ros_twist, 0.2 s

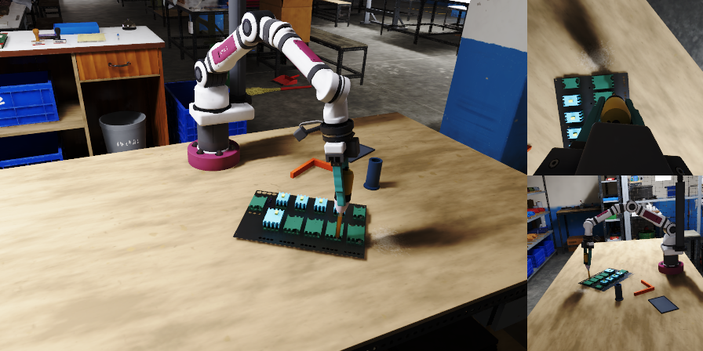R 547 130 136, 15 14 -98, 68 -73 0, 37. Camera 1222 -380 621, -80 37 -47, 41 91 2

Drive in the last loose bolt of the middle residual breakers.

twist: {linear: {x: 0.003, y: 0.004, z: -0.022}, angular: {x: 0.00, y: 0.00, z: 0.00}}
gripper: {position: 0.001}
